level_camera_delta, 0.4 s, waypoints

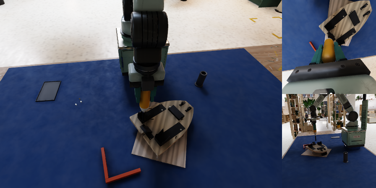R 18 376 314, 0 100 0, 99 0 10, 35. Camera 633, 1 75 66, 100 -2 0

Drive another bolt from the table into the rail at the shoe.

R502527500500500500466
